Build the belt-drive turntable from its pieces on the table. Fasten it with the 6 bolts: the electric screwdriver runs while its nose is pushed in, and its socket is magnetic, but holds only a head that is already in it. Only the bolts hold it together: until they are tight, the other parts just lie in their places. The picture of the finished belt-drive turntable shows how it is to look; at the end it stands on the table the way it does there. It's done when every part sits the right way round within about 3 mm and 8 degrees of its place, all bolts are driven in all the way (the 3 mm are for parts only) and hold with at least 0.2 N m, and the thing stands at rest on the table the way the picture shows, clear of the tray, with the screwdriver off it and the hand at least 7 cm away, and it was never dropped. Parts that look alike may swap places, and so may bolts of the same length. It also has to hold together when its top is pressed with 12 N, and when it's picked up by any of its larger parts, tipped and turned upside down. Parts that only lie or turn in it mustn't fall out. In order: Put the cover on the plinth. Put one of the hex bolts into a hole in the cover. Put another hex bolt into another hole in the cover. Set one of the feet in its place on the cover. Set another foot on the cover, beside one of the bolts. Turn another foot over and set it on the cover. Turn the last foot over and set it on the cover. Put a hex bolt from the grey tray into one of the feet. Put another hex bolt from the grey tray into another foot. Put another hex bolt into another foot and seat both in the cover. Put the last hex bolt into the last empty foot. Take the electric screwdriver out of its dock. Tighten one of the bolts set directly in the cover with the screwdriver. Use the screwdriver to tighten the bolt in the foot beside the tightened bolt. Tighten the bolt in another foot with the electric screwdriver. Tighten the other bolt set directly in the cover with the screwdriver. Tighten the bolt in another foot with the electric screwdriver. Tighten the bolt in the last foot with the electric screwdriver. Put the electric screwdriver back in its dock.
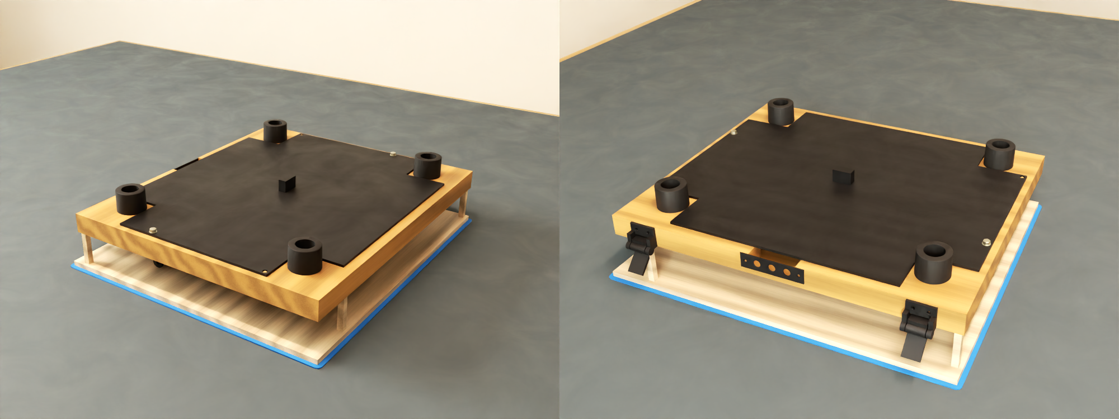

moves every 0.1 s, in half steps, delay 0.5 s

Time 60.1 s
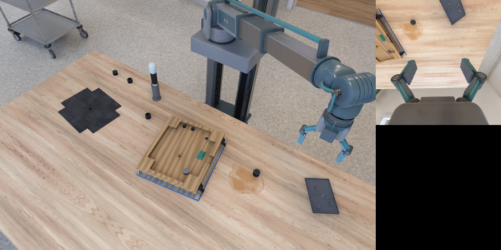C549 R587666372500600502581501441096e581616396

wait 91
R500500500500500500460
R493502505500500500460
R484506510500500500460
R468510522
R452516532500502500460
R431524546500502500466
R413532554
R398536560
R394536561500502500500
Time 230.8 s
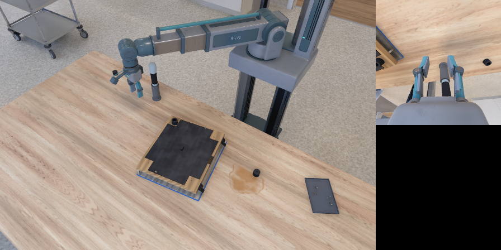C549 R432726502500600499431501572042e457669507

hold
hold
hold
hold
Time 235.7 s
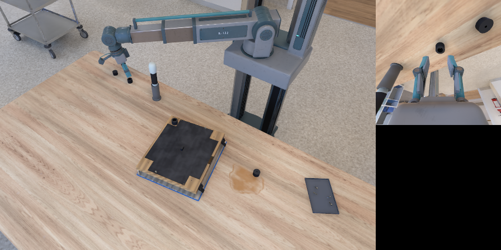C549 R412741556516599506459501591042e427683552

R501544502
R500526500
hold
hold
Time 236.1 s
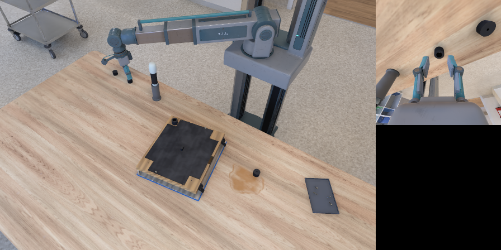C549 R412747557506600502459501591042e433688555

hold
hold
hold
hold
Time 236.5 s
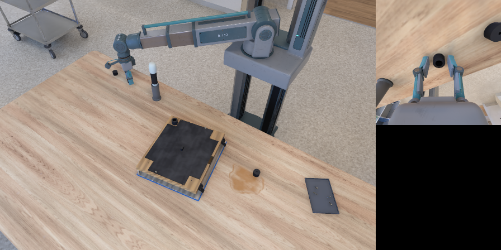C549 R413756558500600499459501591042e437695557

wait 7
R500500500500500500460
R500500500500500500460
R500500500500500500460
R500500500500500500470
hold
hold
hold
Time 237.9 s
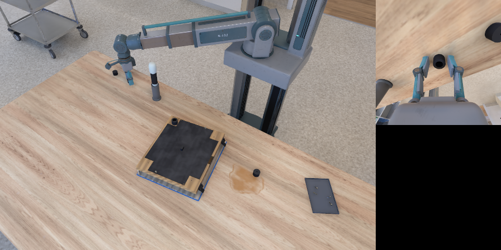C549 R413756557500600499459501591041e437695556

hold
hold
hold
hold
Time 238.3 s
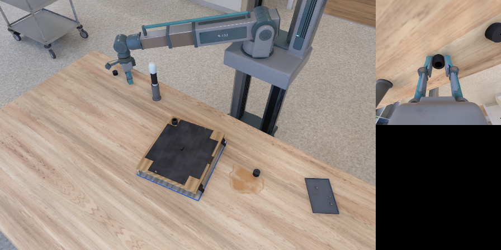C549 R413756557500600499459501591026e437695556

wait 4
R500496500
R499476498500496500500
R502452493500492500500
R509428471500488500500
R518414449500484500500
R524408430500482500500
R525412416500478500500
R527428403500478500500
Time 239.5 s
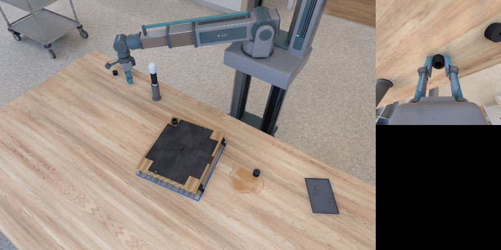C549 R413755557500600499459501591026e437694556

R529446392500478500500
R534464381499480498500
R536476376497480499500
R538486376497482499500
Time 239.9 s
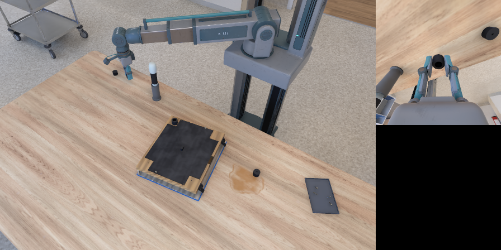C549 R415741550500600499451500587026e439682550

R535494374498482501500
R533498375500482500500
R533498373500482500500
R535498374500482500500
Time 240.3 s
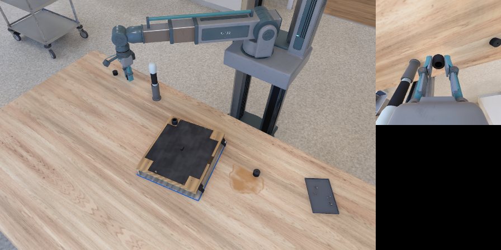C549 R420730532500600500440500580026e444673535

R540500375498480501500
R539498373497480499500
R537496372497480499500
R534496371499480498500
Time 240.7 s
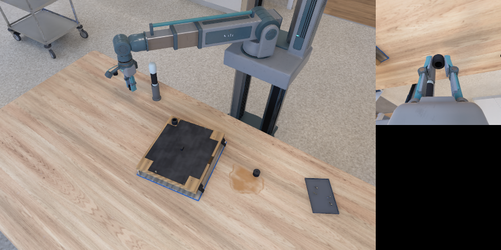C549 R426728510500600500432500573026e450672517

R535498368500480500500
R535502368500482500500
R538504369498482501500
R538502371497484499500
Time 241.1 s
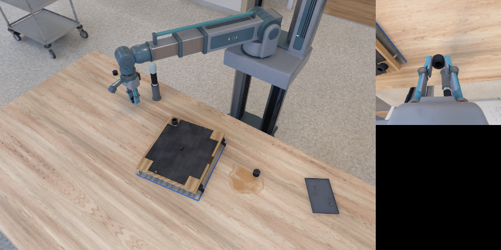C549 R432728489500600500424500565026e455672498

R539500373497484499500
R535502373500484500500
R533508373500482500500
R530516377500478500500
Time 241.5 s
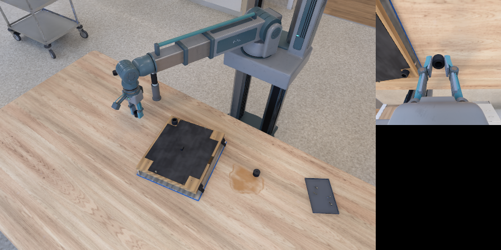C549 R438728466500600500417500555026e459671478

R530522383497476499500
R527532399497478499500
R526540418500482500500
R519544446500486500500
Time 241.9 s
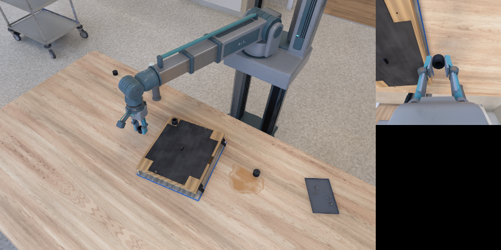C549 R444728443500600499411500547026e464671458

R511540471500490500500
R504526488
R502512495
hold
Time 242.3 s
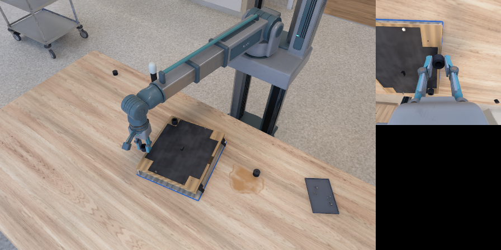C549 R449732423501600499406501534026e467675440

hold
hold
hold
hold
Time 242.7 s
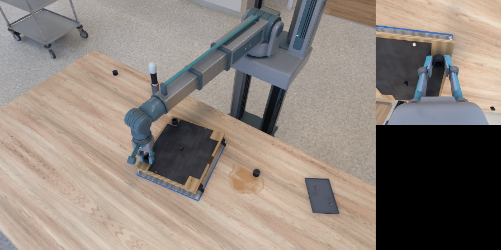C549 R452739416501600500404501528026e469680433

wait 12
R500502500
R501506497
R501508497
R501508497
R502506499
R500504500
R500504500
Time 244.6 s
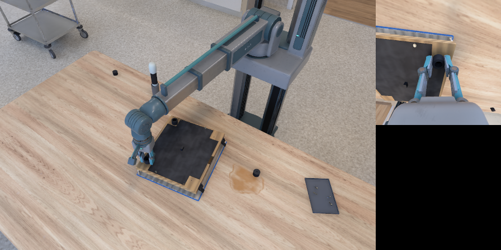C549 R452739416501600500404501528026e469681433

R500504500
R500504500
R499504498
hold
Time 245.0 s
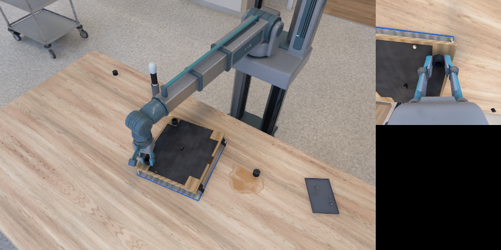C549 R452741415501600500404501528026e469682433

R498502501
R500500500
hold
hold
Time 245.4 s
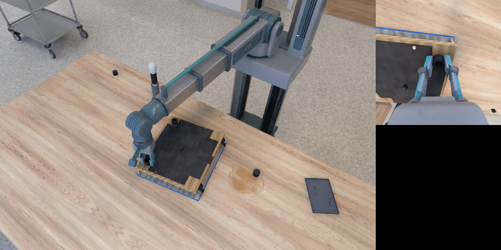C549 R452741415501600500404501528026e469683433

hold
hold
hold
hold
hold
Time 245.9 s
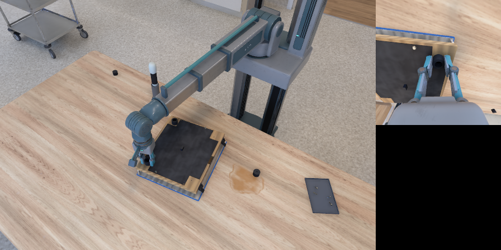C549 R452741415501600499404501528026e469683433

R498500501500500500514
R498500501500500500505
hold
hold
hold
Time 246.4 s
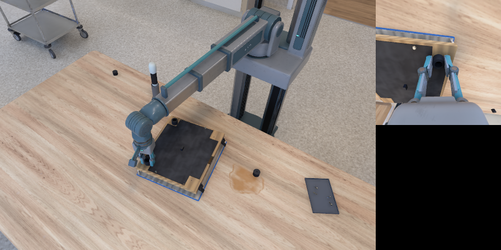C549 R452741415501600500404501528026e469683433

hold
hold
hold
hold
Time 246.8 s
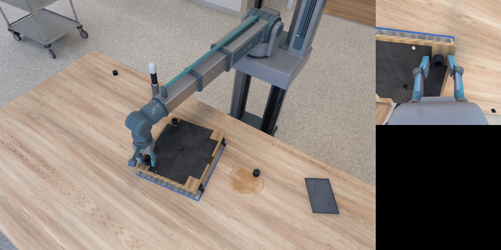C549 R452741415501600500404501528037e469683433

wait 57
R500488500498500501510
R503466501
R493454522
R478460557501504502500
R462476590503508501500
R454492613503512501500
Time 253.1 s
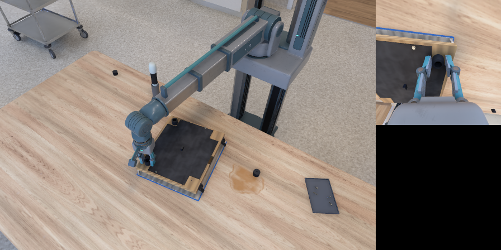C549 R452741415501600500404501528031e469683433

R450500620504514501500
R449504625504516501500
R449504625504516499500
R448506625504516499500
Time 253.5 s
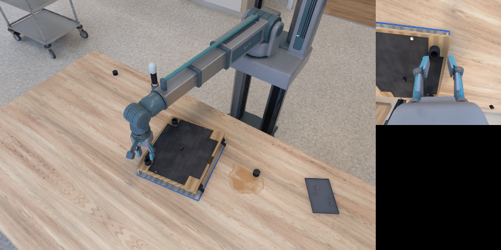C549 R450735421500600499404500529041e468677436

R448506625506516498500
R449508625506516498500
R449506625506516498500
R449504625504516499500
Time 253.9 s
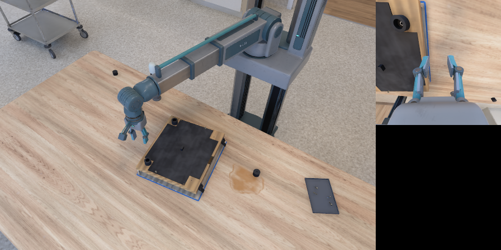C549 R441734441500600501407499537041e462677453

R448504621504516499500
R451506618506518498500
R454506619506518498500
R454506625506518498500
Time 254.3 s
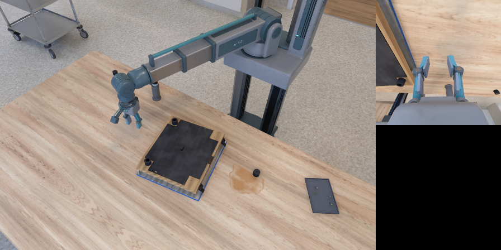C549 R433735463501600503411500546041e454678471

R453504628504518499500
R450504627503518497500
R448504625503516497500
R446506626505516496500
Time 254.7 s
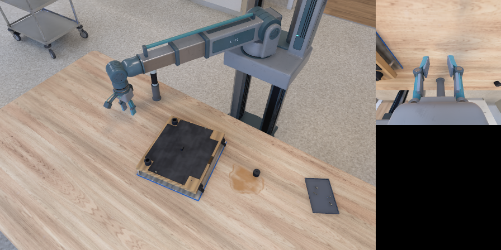C549 R424736484503600505416500555041e446678489

R446506628506516498500
R446504628506518498500
R447504630503516497500
R447508630503516497500
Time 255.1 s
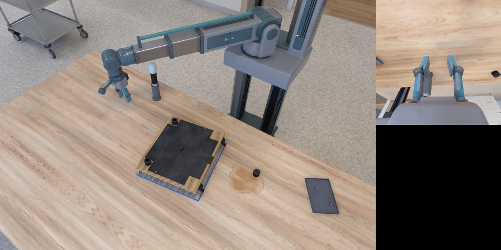C549 R416737506506600506423500563041e437679507

R447512630503516497500
R450512627503516497500
R453512623503516497500
R457510617503514497500
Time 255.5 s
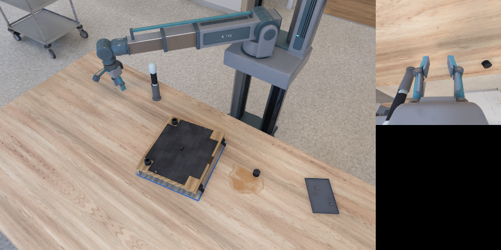C549 R406738528508599508429500571042e427680525

R461508603503512497500
R466506587503510497500
R474504563
R484502538502504499500
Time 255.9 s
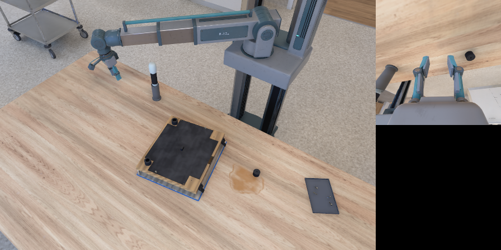C549 R397740551511599508437501577041e417682544

R491500522
R492498513500502500500
R493498511500502500500
hold
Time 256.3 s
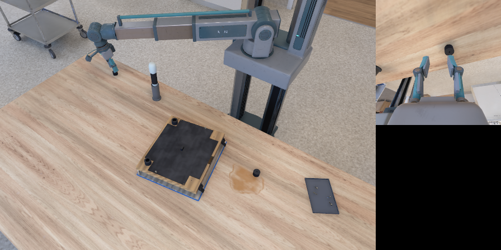C549 R391741568514599509442501582041e408683560

hold
hold
hold
hold
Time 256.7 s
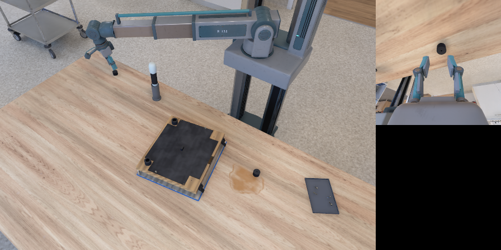C549 R389741572514599509444501583041e406684564

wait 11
R500508500504500494500
R499518503508500487500
R497532503515500477500
R495542504520500472500
R494548502520500472500
R496548501515500477500
R499542503510500486500
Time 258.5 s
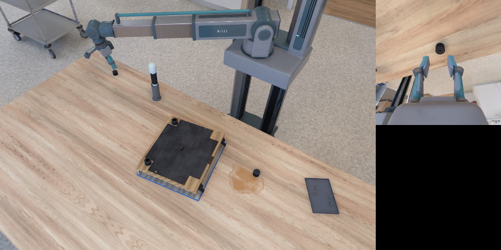C549 R389741573515598509444501583041e405684565

R501536502
R501524502
R500514500
hold
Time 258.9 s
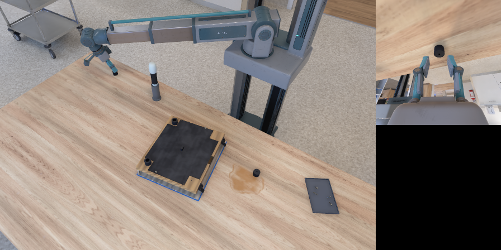C549 R388748573529594519444501583041e396692561

hold
hold
hold
hold
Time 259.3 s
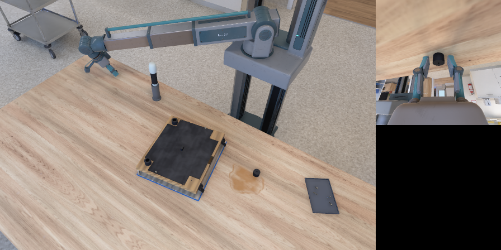C549 R388754574535591523444501583042e392699559

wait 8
R500500500500500500460
R500500500500500500460
R500500500500500500460
hold
hold
hold
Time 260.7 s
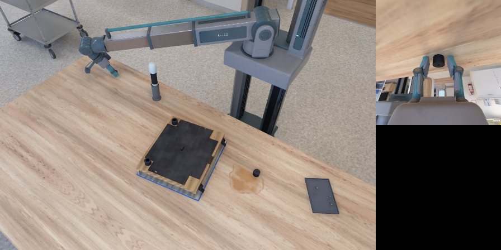C549 R388755574535591523444501583042e392700559

hold
hold
hold
hold
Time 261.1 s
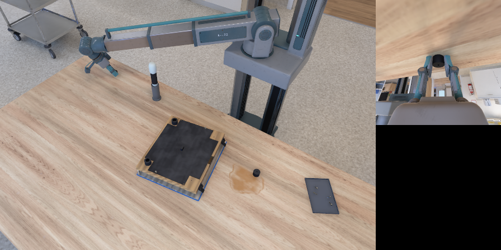C549 R388755574535591523444501583026e392700559

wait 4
R500498500
R501494502493500511500
R501490502485500523500
R503488503475500537500
R505486502468500546500
R506486504464500553500
R506488504463500556500
